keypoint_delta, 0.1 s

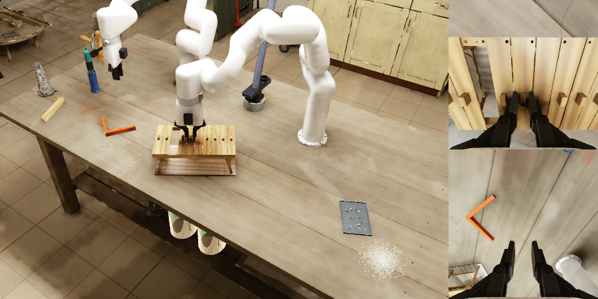R -464 927 1584, 0 100 1, 21 0 98, 26. L -124 983 1232, 0 100 1, 100 0 -1, 17. Camera 1126, 0 65 76, 100 0 0

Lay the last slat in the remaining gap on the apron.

R475502495493499497507500502 L501488500498500500498499499
